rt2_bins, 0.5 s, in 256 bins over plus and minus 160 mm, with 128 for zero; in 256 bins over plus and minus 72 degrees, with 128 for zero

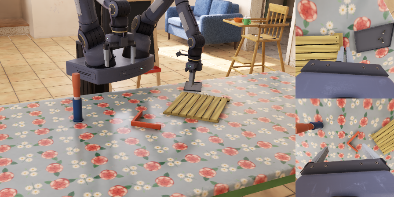R 433 -372 1022, 0 0 -100, 34 94 0, 110. L 480 118 824, -6 1 -100, -22 98 2, 6. Base. Camera 1514 -1470 1446, -60 72 -36, 76 65 2

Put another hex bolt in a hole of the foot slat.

0 128 128 128 128 128 128 0 141 110 126 139 91 174 255 128 128 128
